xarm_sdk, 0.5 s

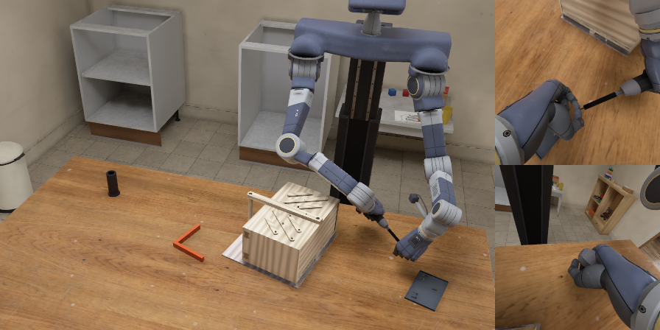R 294 77 60, -21 -21 -96, -79 61 4, 0, tips 35 64 103, 20 38 67, 5 37 67, -9 33 63, -22 31 60. L 438 228 69, -58 0 -82, -61 66 43, 0, tips 18 -38 106, 19 -51 108, 7 -45 64, -10 -42 57, -21 -41 52. Base. Camera 1864 80 1230, -81 -23 -53, -28 96 2
right.set_servo_cartesian([294.4, 76.9, 60.4, 177.5, -17.0, -127.2])
right.set_gripper_position(0)
right.move_thumb(35.0, 64.0, 102.6)
right.move_index(20.1, 38.2, 67.1)
right.move_middle(5.4, 36.8, 67.2)
right.move_ring(-9.3, 32.9, 62.8)
right.move_little(-21.7, 31.0, 60.4)
left.set_servo_cartesian([438.4, 228.3, 68.6, 152.0, -22.5, -125.5])
left.set_gripper_position(0)
left.move_thumb(17.6, -38.4, 106.3)
left.move_index(19.2, -51.2, 107.7)
left.move_middle(6.8, -44.8, 64.3)
left.move_ring(-10.1, -42.2, 57.3)
left.move_little(-21.4, -40.8, 52.2)
base.move(0.0, 0.0, 0.0)

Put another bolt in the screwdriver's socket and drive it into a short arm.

right.set_servo_cartesian([294.9, 77.3, 61.4, 177.5, -16.6, -127.3])
right.move_thumb(34.1, 64.4, 102.2)
right.move_index(20.1, 45.2, 59.1)
right.move_middle(5.5, 43.7, 60.0)
right.move_ring(-10.3, 42.8, 53.2)
right.move_little(-22.5, 41.1, 47.5)
left.set_servo_cartesian([438.1, 228.2, 68.5, 152.0, -22.5, -125.5])
left.move_thumb(18.5, -41.4, 105.3)
left.move_index(20.4, -47.0, 104.8)
left.move_middle(6.7, -44.9, 64.3)
left.move_ring(-10.5, -41.9, 57.5)
left.move_little(-21.1, -40.8, 52.2)
